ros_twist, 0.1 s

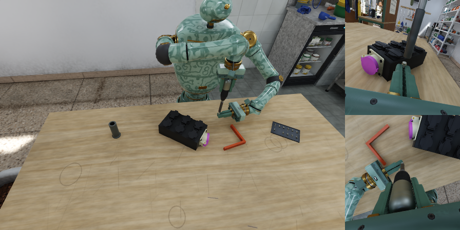R 480 4 282, 1 0 -100, -17 -99 0, 34. L 482 13 102, 9 -99 -10, -100 -9 0, 3. Base. Camera 1116 -328 797, -69 8 -72, 12 99 1

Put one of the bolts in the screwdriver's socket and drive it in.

right_twist: {linear: {x: 0.000, y: 0.000, z: 0.000}, angular: {x: 0.00, y: 0.00, z: 0.00}}
right_gripper: {position: 0.024}
left_twist: {linear: {x: 0.000, y: 0.000, z: 0.000}, angular: {x: 0.00, y: 0.00, z: 0.00}}
left_gripper: {position: 0.004}
cmd_vel: {linear: {x: 0.000, y: 0.000}, angular: {z: 0.00}}
